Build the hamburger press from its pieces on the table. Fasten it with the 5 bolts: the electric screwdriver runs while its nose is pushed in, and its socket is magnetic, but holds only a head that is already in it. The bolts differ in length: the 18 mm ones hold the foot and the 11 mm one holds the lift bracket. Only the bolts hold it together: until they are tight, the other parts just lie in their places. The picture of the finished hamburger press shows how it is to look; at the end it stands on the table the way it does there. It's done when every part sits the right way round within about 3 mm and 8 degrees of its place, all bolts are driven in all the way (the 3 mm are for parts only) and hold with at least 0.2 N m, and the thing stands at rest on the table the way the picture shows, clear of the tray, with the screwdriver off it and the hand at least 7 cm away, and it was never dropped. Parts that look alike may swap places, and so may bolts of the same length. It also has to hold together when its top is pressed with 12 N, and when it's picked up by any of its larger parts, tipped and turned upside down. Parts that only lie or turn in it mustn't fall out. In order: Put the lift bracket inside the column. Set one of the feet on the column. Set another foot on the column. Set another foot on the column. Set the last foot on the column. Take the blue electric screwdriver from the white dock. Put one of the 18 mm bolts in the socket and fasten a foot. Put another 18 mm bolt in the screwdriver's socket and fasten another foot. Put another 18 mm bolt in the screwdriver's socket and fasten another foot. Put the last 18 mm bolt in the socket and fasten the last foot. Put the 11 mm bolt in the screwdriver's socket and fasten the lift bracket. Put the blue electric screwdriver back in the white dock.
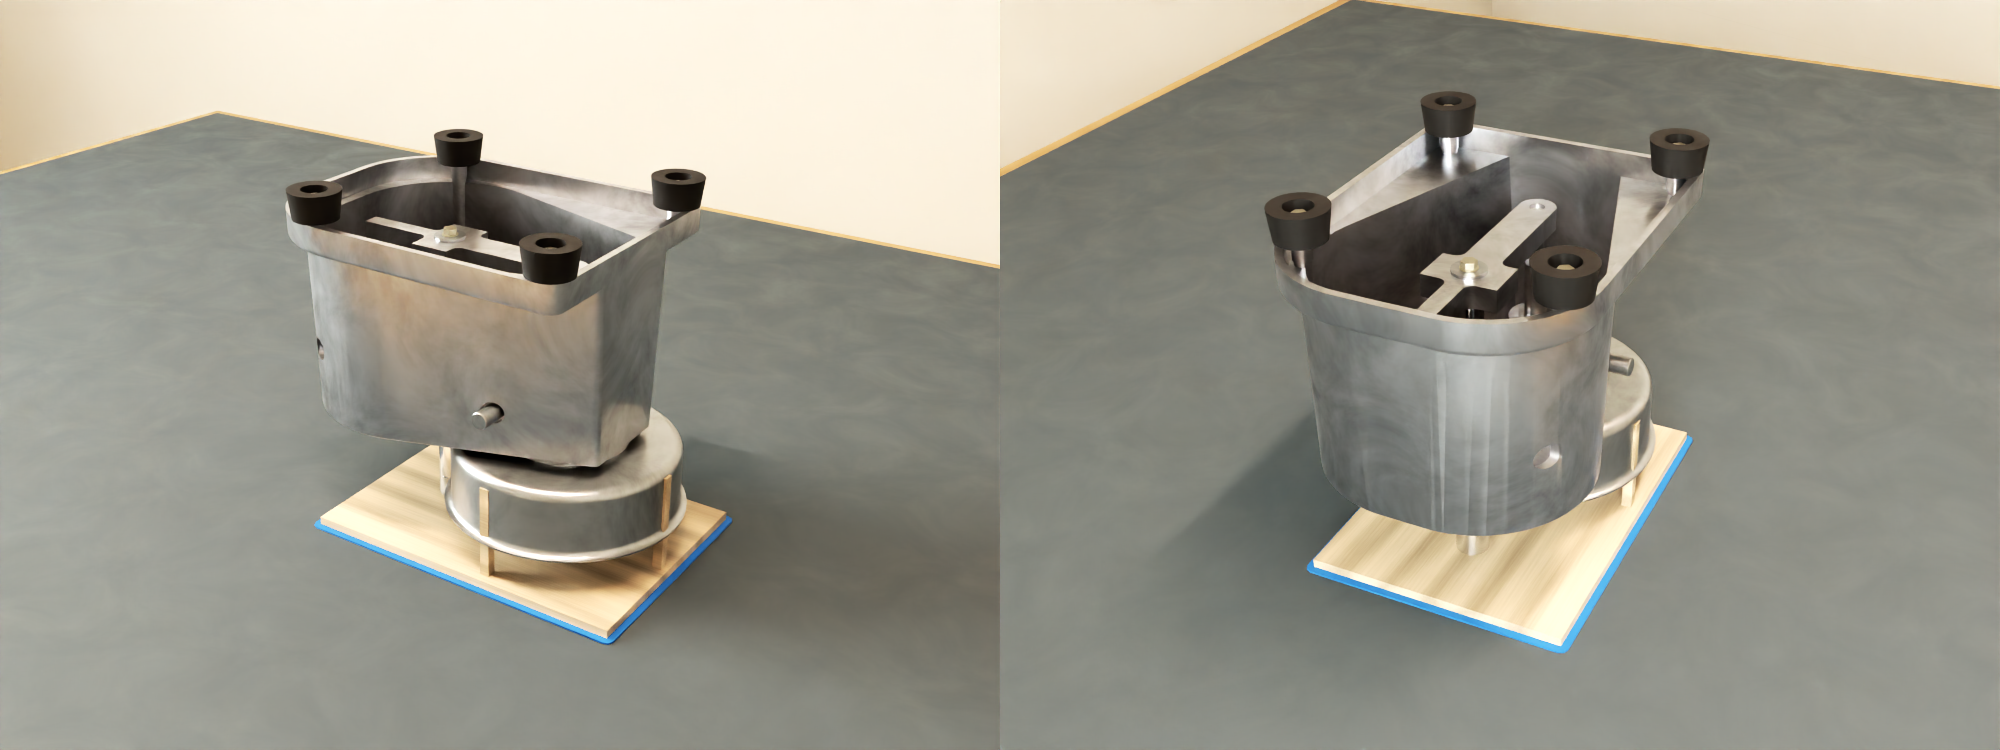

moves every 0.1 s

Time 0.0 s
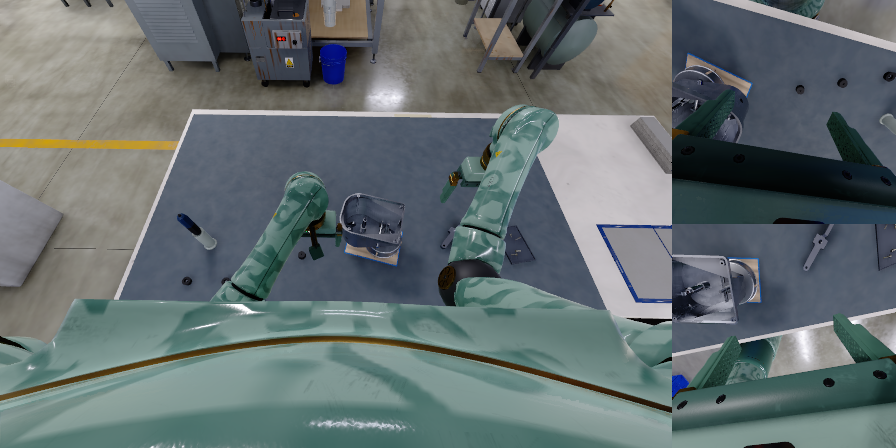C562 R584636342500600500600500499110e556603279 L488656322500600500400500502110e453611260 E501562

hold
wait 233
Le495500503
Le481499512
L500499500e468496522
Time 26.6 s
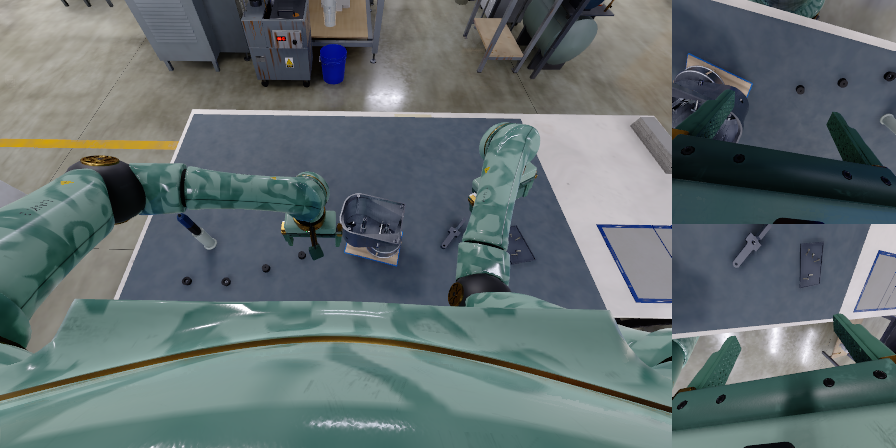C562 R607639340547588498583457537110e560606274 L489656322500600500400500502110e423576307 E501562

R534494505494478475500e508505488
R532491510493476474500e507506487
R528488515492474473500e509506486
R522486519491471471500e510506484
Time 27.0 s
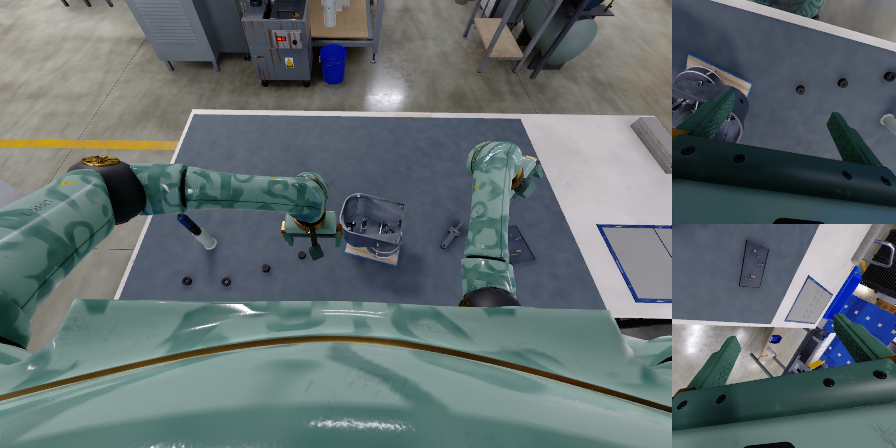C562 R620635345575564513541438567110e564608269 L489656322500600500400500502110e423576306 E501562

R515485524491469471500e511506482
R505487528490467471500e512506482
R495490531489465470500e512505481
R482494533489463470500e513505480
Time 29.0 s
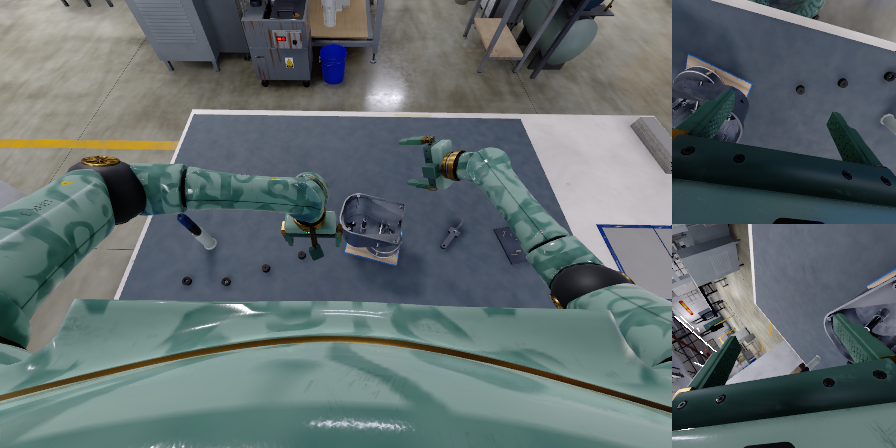C562 R552642375443563553541578452110e597597275 L489656322500600500400500502110e423576306 E501562

R530525475494472468500
R537521476493475470500e511485511
R542516477492477472500
R543512478491479474500
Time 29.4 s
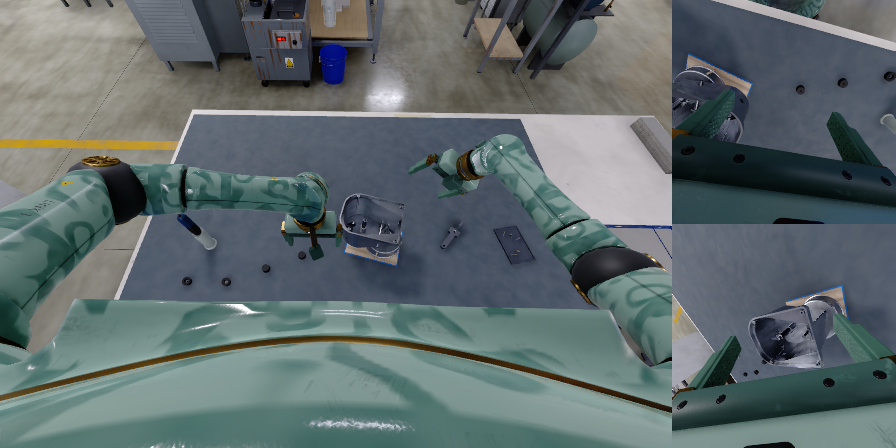C562 R569652365462588526584545469110e602591280 L489656322500600500400500502110e423576306 E501562

R544507481491481477500e508489508
R542503483492483479500
R539500485492486481500
R535497488493488484500
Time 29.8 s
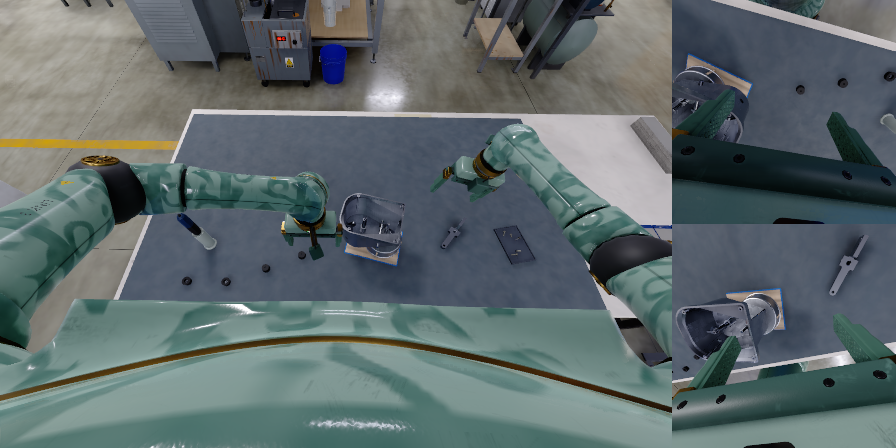C562 R585653358483598510597518486110e606586282 L489656322500600500400500502110e422575306 E501562

R530496490493490487500
R525496492494493490500e501496503
R519496494496495492500
R512497495497496495500
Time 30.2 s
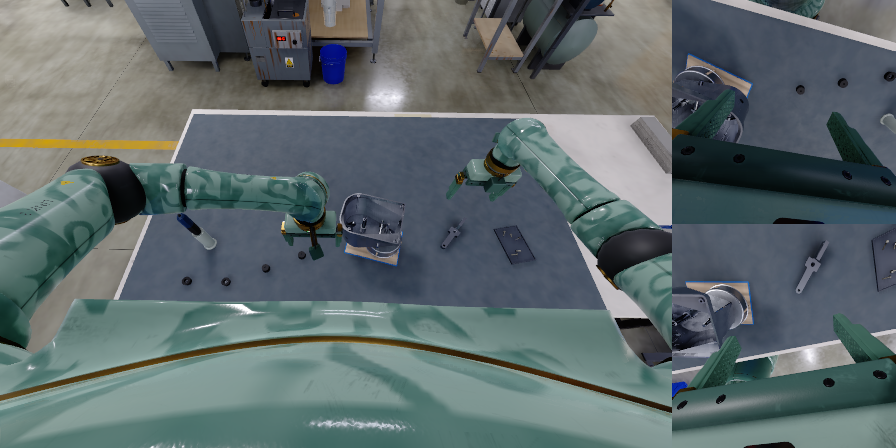C562 R596651354499600501600501498110e607584283 L489656322500600500400500502110e422575306 E501562

R506498498
hold
R500500500500500499500
hold
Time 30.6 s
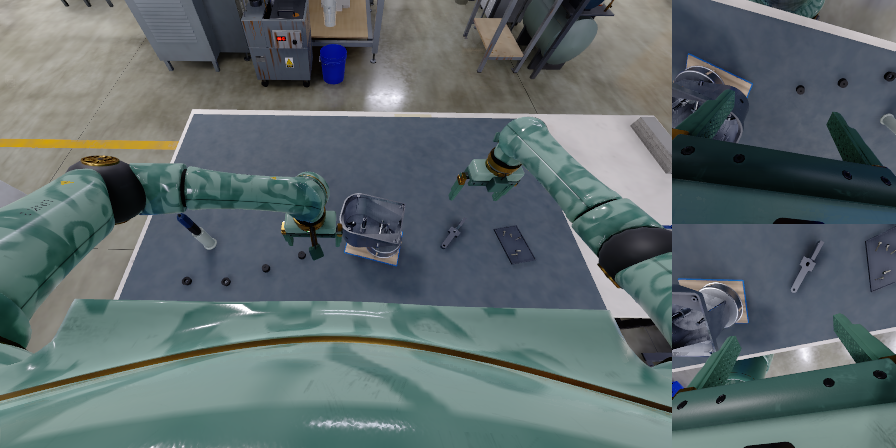C562 R598651354501600500600499499110e607583284 L489656322500600500400500502110e422575306 E501562

hold
hold
R499499500e505494501
Re509487504
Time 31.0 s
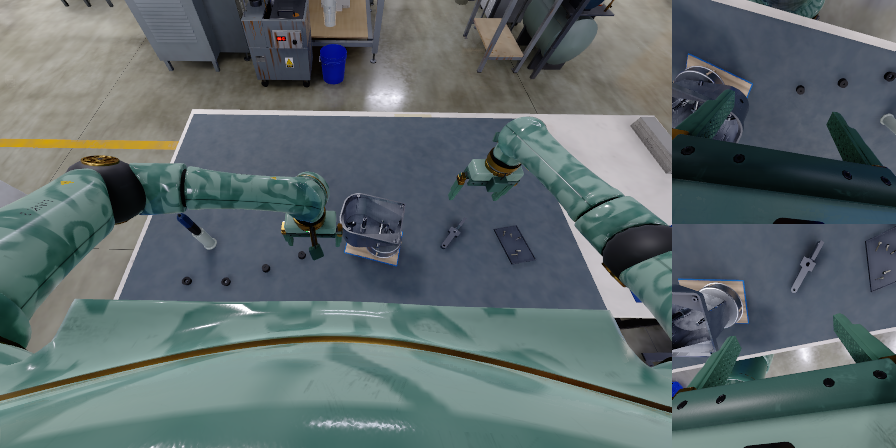C562 R597651354501600500600499499110e608582284 L489656322500600500400500502110e423575307 E501562

Re510484505
Re509484505
Re508485505
R500499499e506486505
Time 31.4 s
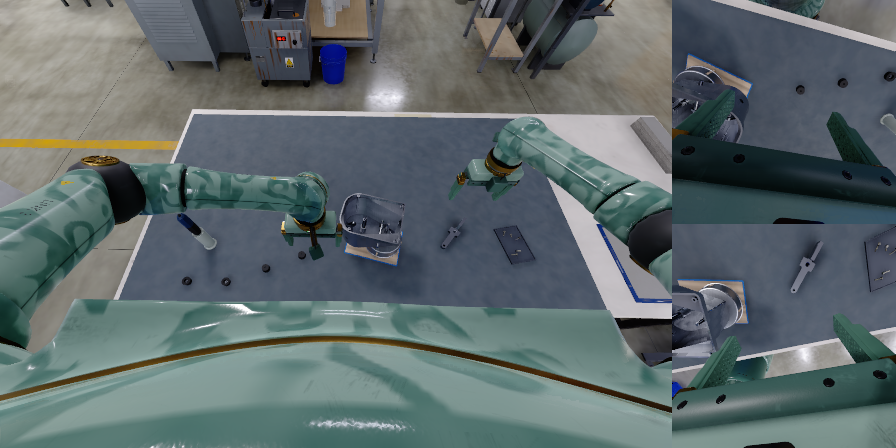C562 R597651354501600500600499499110e612576286 L489656322500600500400500502110e422576307 E501562

hold
hold
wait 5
L500499500
hold
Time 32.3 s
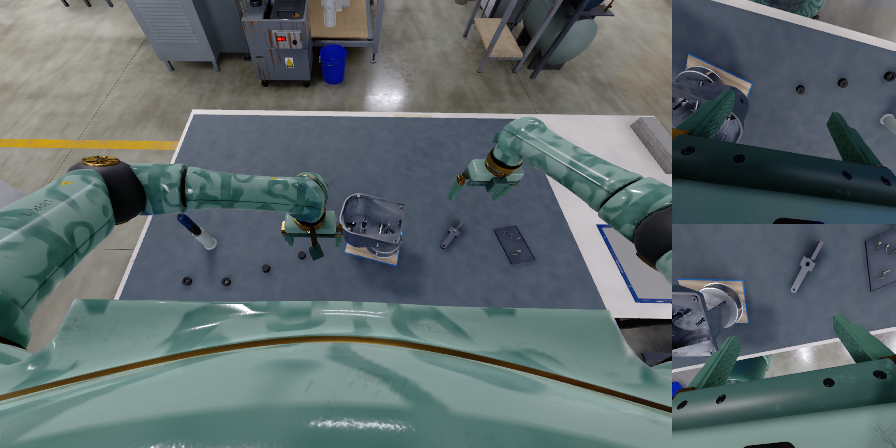C562 R597651354501600500600499499110e613574287 L489656322500600500400500502110e423576306 E501562

Re504503500
L500499499
Re505505499
hold
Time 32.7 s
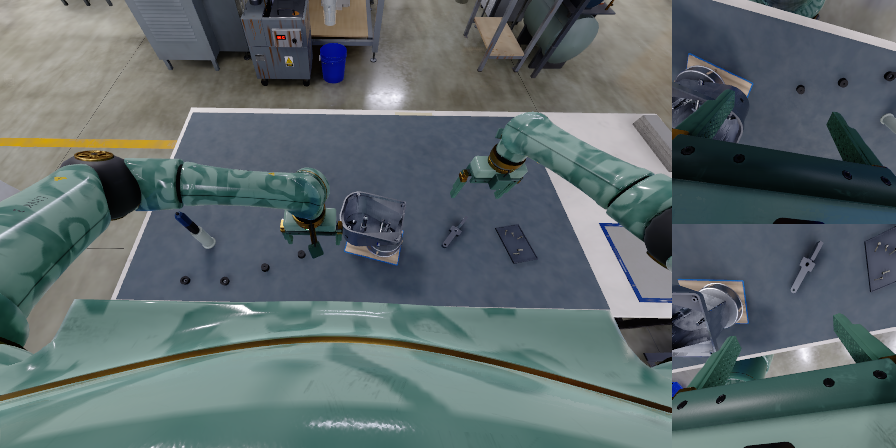C562 R597648354501600500600499499110e614572287 L489653321500600500400500502110e422573307 E501562

R500499499e505507499 Le498504504
hold
Re505509499 Le497507504
Re506510499 Le497508505
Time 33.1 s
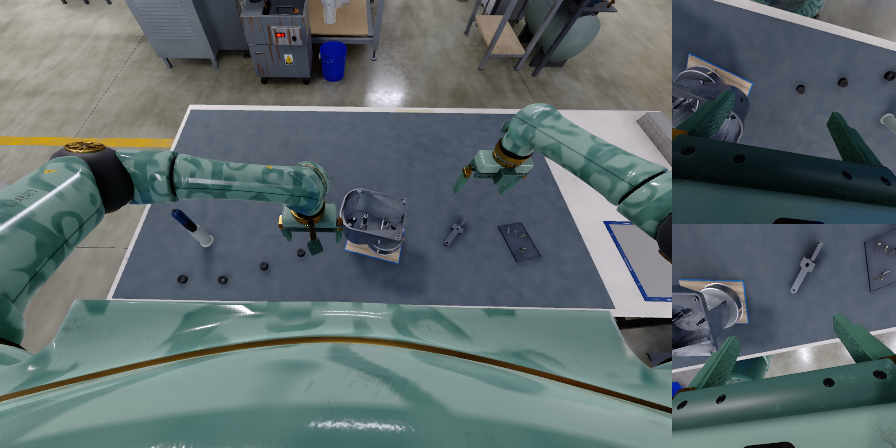C562 R598642353501600500600499499110e616569286 L489647321500600500400500502110e421570308 E501562

Re507511499
Re506509500
Re505510500
Re505511500 Le498507505
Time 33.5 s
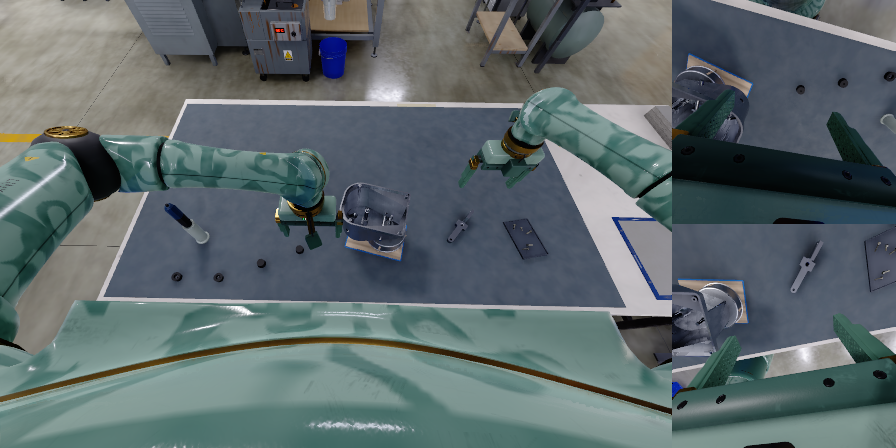C562 R597634353501600500600499499110e619566285 L489639321500600501400500502110e419565310 E501562

R500499500e505511500 L500499500e498508506
Re506512500 Le498508506
Re505512501 Le498508506
Re505512501 Le498508506
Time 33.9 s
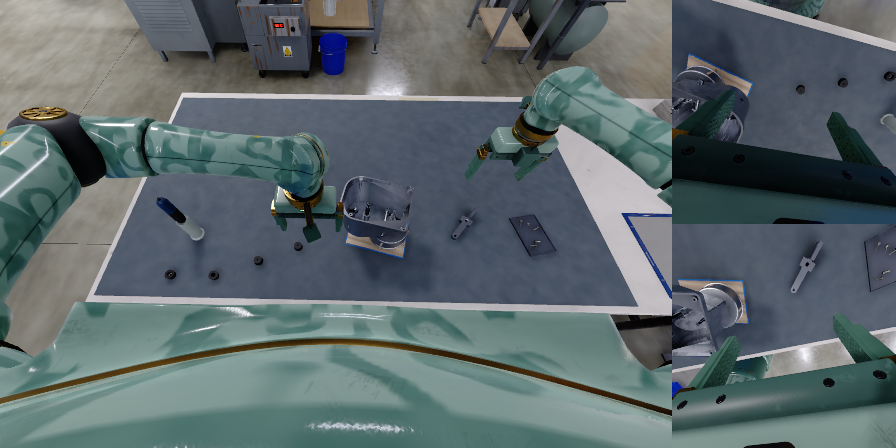C562 R597625352501600500600499499110e621562285 L489630320500600501400500502110e418560312 E501562

Re505513501 Le498508506
Re505513501 Le498508506
Re505513501 Le499507506
Re505513502 Le499507506
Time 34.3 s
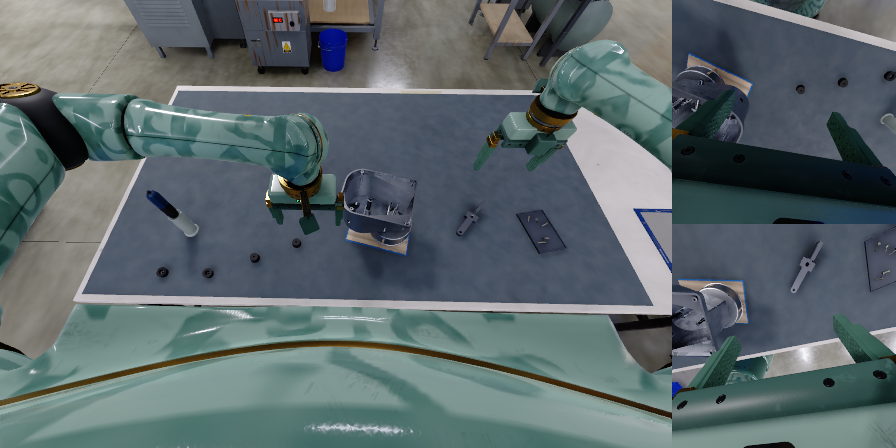C562 R598615351501600500600499499110e623557284 L489620319500600501400500502110e417553313 E501562

Re504513502 Le499507506
Re504513502 Le499507506
Re504513502 Le499507506
Re504513503 Le499507506
